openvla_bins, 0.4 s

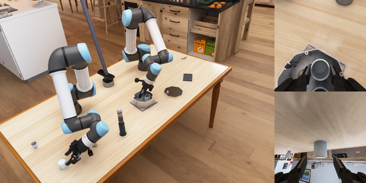R -396 380 1301, -74 65 18, 28 54 -80, 66. L 32 20 1752, -35 65 67, 36 -57 74, 43. Camera 1093, -8 -81 -58

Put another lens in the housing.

128 128 128 128 128 128 197 127 129 129 129 127 130 89
